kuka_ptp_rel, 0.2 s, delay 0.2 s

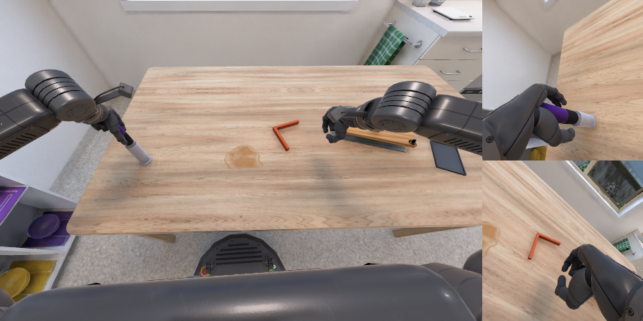R joints 112 77 -110 129 60 -65 61, 433 -298 163, 0 0 -100, 100 0 0, 1, tips 17 35 106, 18 59 107, 6 43 74, -10 40 66, -21 39 60. L joints 82 68 -75 115 54 -88 73, 480 358 158, -7 2 -100, -88 -48 5, 50, tips 15 -12 124, 23 -77 125, 6 -78 125, -10 -40 64, -22 -40 56. Torso joints 244. Base. Head -3 53. Camera 106 -4 558, 53 -4 -85, -6 -100 0

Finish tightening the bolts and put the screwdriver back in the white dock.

L: PTP_REL {A1 0.88, A2 0.01, A3 0.74, A4 0.11, A5 0.96, A6 -1.14, A7 -0.59}
L: GRIP(49.5)
L: SET_thumb({thumb_x 0.0, thumb_y -1.5, thumb_z 0.1})
L: SET_ring({ring_x -0.2, ring_y -0.1, ring_z -2.2})
